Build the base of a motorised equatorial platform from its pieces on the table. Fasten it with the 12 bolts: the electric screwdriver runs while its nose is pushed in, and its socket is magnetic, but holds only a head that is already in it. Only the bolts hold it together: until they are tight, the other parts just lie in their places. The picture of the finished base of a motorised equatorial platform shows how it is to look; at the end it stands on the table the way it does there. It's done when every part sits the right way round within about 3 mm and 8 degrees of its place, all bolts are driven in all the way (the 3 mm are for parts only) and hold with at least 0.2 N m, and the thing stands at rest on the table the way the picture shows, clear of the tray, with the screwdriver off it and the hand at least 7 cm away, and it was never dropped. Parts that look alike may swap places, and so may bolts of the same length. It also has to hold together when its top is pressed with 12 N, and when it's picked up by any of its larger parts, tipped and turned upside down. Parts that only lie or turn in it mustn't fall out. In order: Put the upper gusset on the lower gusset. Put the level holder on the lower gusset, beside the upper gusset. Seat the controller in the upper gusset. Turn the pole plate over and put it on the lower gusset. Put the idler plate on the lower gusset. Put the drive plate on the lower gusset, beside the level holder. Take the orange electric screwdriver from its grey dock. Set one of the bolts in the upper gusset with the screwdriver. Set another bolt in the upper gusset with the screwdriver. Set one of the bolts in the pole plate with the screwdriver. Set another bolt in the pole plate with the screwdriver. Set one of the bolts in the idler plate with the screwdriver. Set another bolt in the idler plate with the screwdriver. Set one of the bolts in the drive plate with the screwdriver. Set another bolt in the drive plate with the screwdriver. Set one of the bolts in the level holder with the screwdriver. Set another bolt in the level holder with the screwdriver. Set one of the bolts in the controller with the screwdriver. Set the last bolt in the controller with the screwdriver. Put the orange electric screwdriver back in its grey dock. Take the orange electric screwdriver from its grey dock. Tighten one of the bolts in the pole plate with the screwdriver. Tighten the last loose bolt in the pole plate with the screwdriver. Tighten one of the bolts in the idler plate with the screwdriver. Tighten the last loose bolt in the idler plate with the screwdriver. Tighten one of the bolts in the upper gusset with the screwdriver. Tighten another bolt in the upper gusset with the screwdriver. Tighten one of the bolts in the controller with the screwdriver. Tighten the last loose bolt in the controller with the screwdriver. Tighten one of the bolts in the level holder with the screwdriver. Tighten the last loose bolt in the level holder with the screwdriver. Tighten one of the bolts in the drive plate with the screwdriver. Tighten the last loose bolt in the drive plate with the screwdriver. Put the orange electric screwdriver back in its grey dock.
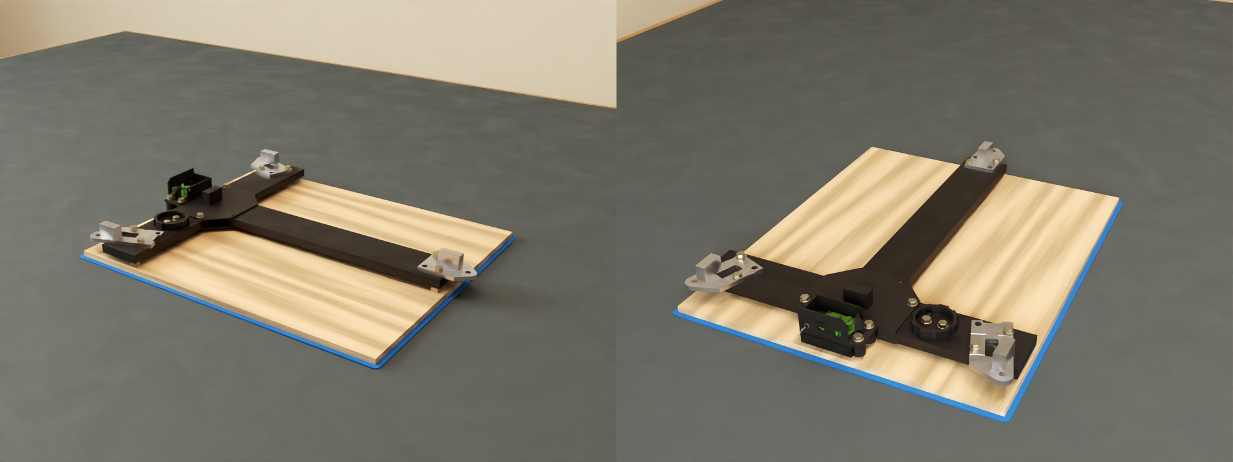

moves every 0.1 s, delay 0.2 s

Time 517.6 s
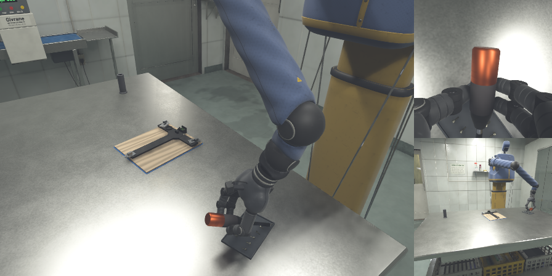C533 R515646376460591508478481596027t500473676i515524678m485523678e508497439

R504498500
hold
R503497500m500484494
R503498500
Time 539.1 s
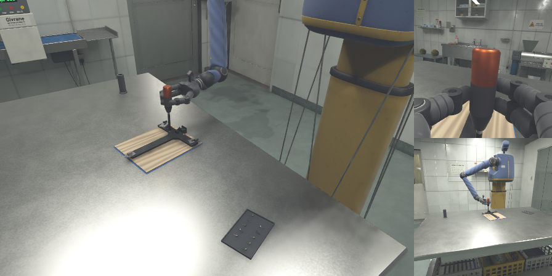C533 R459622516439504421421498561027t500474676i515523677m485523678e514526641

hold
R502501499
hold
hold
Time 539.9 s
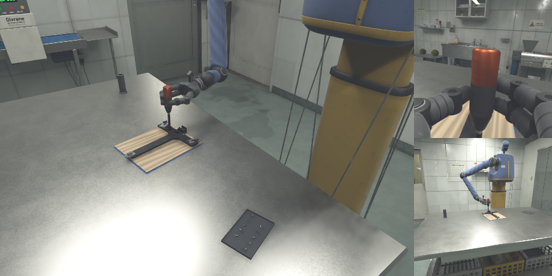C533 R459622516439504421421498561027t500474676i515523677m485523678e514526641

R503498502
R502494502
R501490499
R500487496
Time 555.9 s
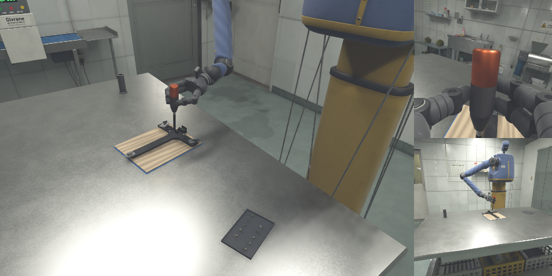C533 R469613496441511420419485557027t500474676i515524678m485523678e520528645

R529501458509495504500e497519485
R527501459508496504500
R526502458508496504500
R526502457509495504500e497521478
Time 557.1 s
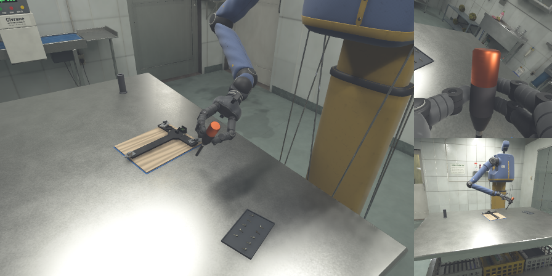C533 R503620440453532418417451529027t500474676i515524678m485523678e520562615

R526505457508494505500
R526505458508494505500e499519462
R527505457507493504500
R526505458506493504500
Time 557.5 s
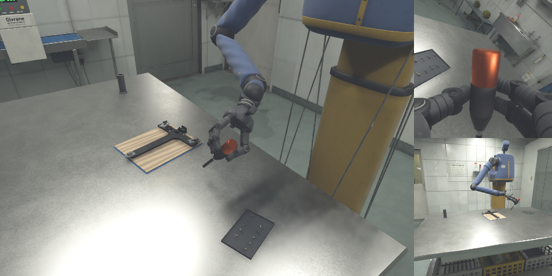C533 R515623419458539418420442514027t500474676i515524678m485523678e521575594

R527505458507493504500e500515460
R528504458507493504500e498512458
R527505458506493504500
R526505458506493504500e500509457
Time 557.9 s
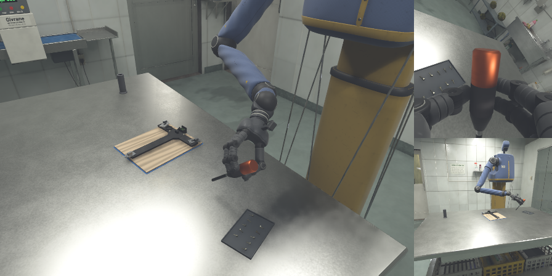C533 R525626402463544418422437501027t500474676i515524678m485523678e522581581

R527505458507493504500
R527505458506493505500e500506456
R527506458506492504500m500484494
R525504457506492504500
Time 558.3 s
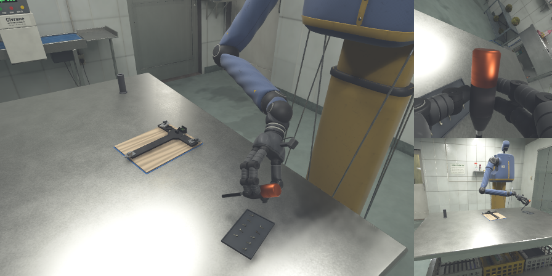C533 R537629383468549419427432488027t500474676i515524678m485523678e523586561

R526504457506492504500e502502455
R527504457505492504500
R526505460505492504500e504500458
R523506466505493503500
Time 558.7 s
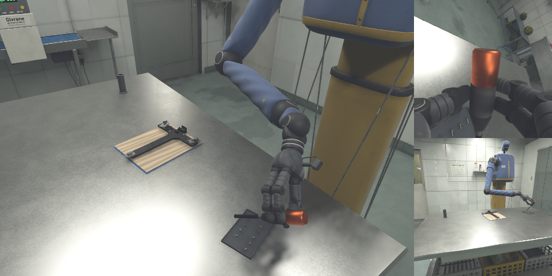C533 R549633361475554420435429473027t500474676i515524678m485523678e525589536

R518508472504494503500
R513510480503495502500e505499478
R509511488
R505509494501498500500
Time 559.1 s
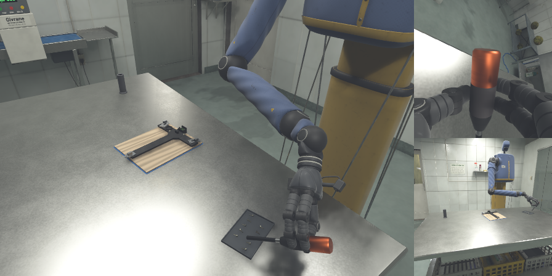C533 R556637349479557421441428464027t500474676i515523678m485523678e528589524

R502507499
R501503500
hold
hold
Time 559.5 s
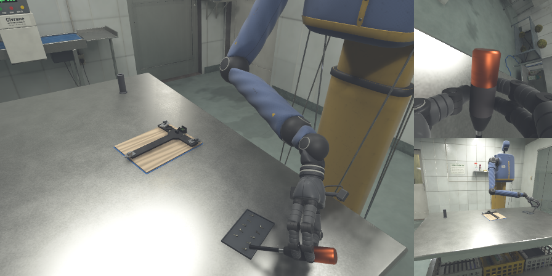C533 R558641347481558421442428461027t500474676i515523678m485523678e529589521

hold
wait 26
R502500501
R502503502500500501500
R501506503500500502500
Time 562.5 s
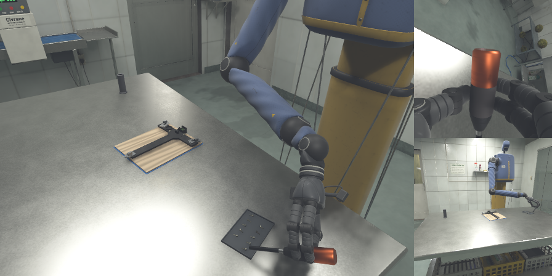C533 R558641347481558421442428461027t500474676i515523678m485523678e529589521

R501507503e498499500
R501506502
R501504501
R501503501
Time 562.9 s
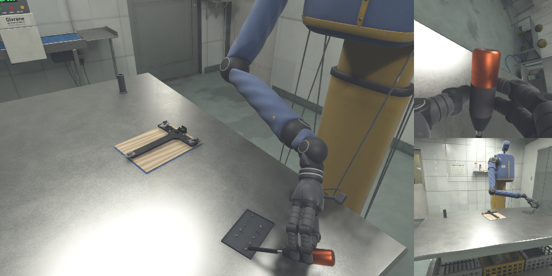C533 R558645348480558421443427461027t500474676i515523678m485523678e529589521

R500501502
R499499502
R498498502
R498498502
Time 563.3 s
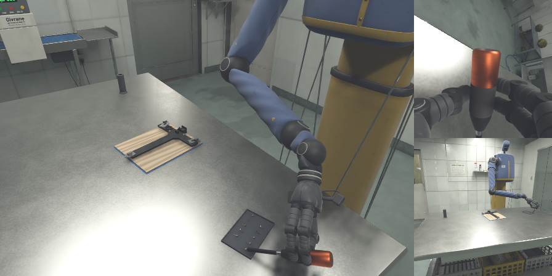C533 R557646349480558421443427461027t500474676i515523678m485523678e530589522

R498499502
R499499501
R498498502
R497498503
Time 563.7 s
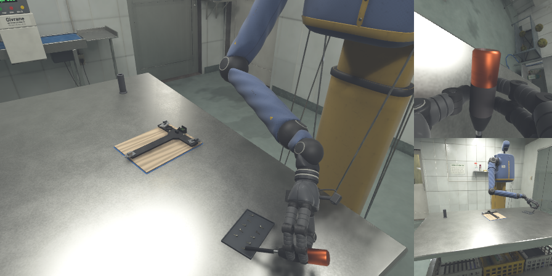C533 R556646350480558421443427461027t500474676i515523678m485523678e529589523

R495498504
R493498504
R491498505
R490499506e492496506
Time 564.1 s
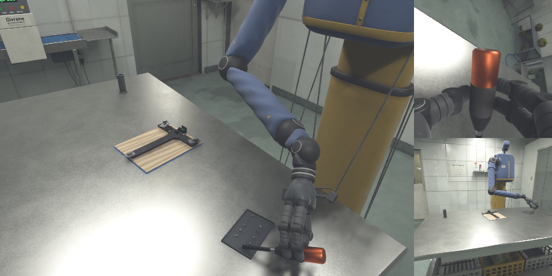C533 R554646351480558421443427461027t500474676i515523678m485523678e528589524

R490499506
R491498505
R492498505
R493499505
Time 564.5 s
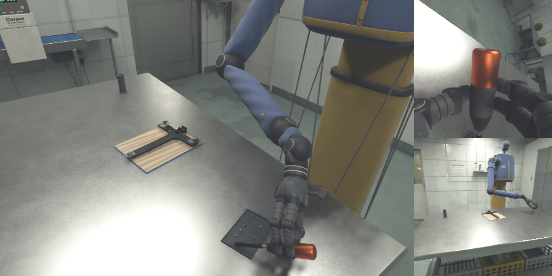C533 R549646353480558421443427461027t500474676i515523678m485523678e525588527

R494500504
R495501503
R496500502
R498499504500498500500
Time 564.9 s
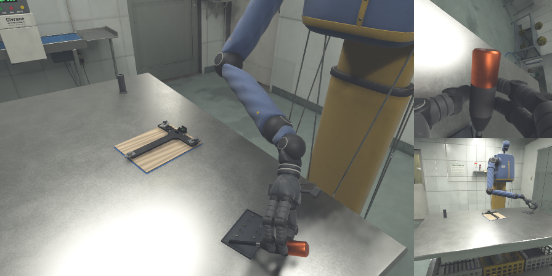C533 R545646355480558421443427461027t500474676i515523678m485523678e524587530

R502499509500493500500e487493510
R505499515500488500500
R507499520500484500500
R507499522500482500500
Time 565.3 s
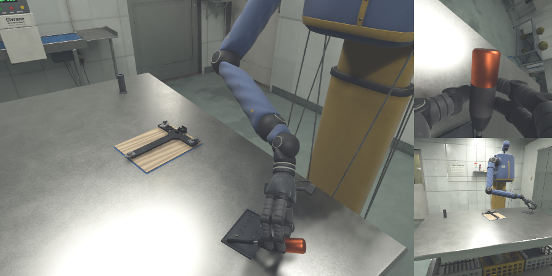C533 R545647358485558420446427458027t500474676i515523678m485523678e521586533

R505499514500488500500
hold
R502499499501499500500
hold
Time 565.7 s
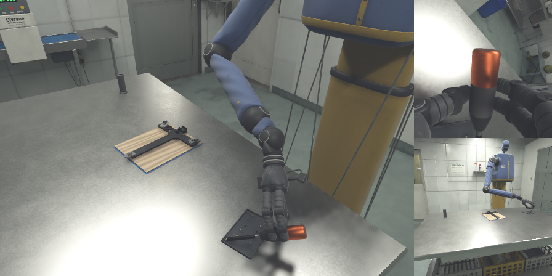C533 R548647365501557418455427448027t500474676i515523678m485523678e513581541

hold
hold
R501498501
R501498503500498500500
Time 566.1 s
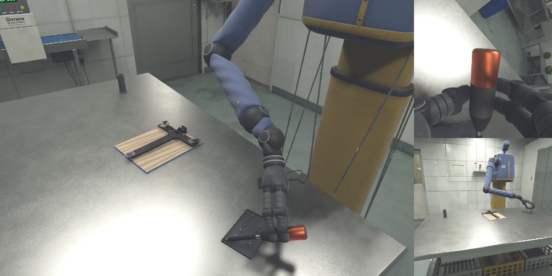C533 R548647365501558419456427448027t500474676i515523678m485523678e513580540

R501499504500496500500e491493502
R501499505500495500500
R502499506500495500500
R502498506500496500500
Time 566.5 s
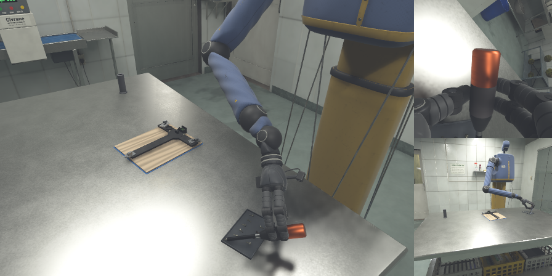C533 R548647367505558419458427446027t500474676i515523678m485523678e510578541

R502498506500496500500
R501498506500495500500
R501498506500495500500
R501498505500495500500
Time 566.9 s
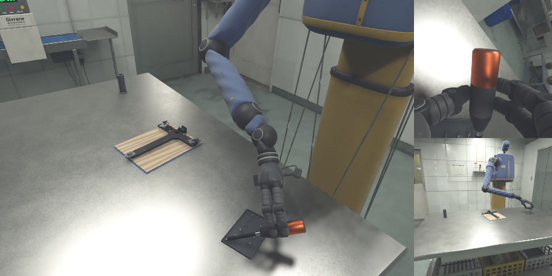C533 R548647369509558419461427444027t500474676i515523678m485523678e508577543

R501498505500495500500i500485495
R500498505500495500500m500485495
R501498505500495500500
R501498506501495500500
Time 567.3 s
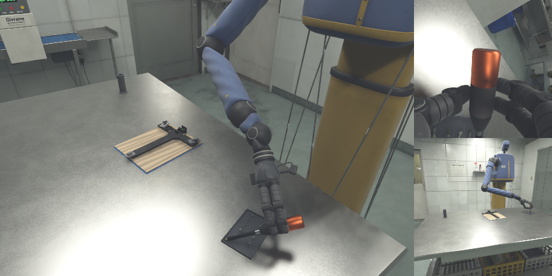C533 R548647371515558420466427441027t500474676i515523678m485523678e505575544

R500498505501496500500
R499498502500498500500
R499499500
hold
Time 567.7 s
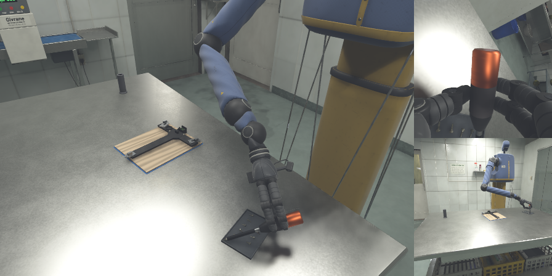C533 R548647374520558421469427439027t500474676i515523678m485523678e503572545

R500498500
R501498500
hold
hold
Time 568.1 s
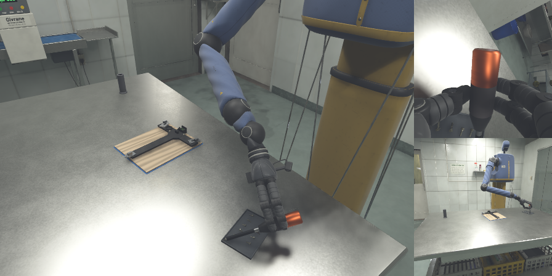C533 R548646374520558421469427439027t500474676i515523678m485523678e502572545

hold
hold
hold
hold
hold
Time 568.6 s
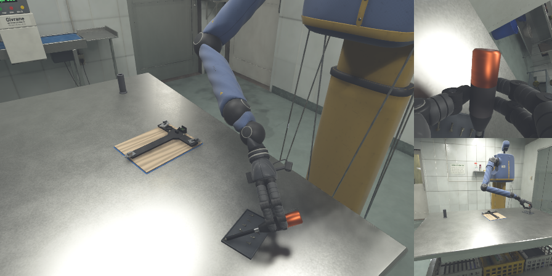C533 R548646374520558421469427439027t500474676i515523678m485523678e503572545

hold
hold
hold
hold
hold
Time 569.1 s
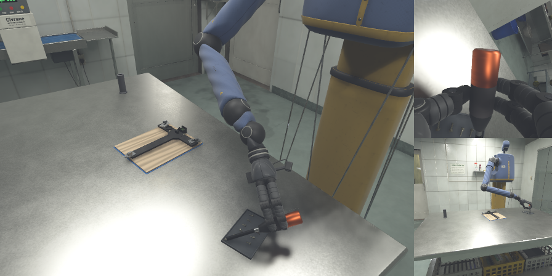C533 R548646374520558421469427439027t500474676i515523678m485523678e503572545

hold
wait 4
R501499501500499500500
R500499510499493500500
R498498519498485500500
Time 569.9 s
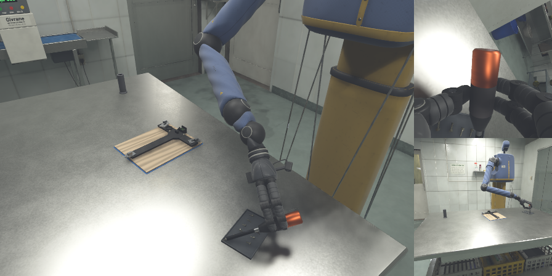C533 R548647374521558421469427439027t500474676i515523678m485523678e503572545

R495499523497482500500
R493500524497482499500
R493499523497482499500
R492498521497482499500
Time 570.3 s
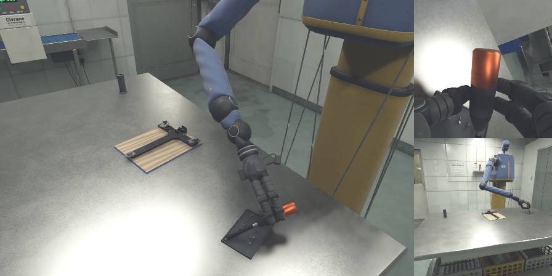C533 R546647383539555426484425436027t500474676i515523678m485523678e495565549

R492499520498482499500e480477491
R490499519498482499500
R492498512502486501500
R497498504507492504500
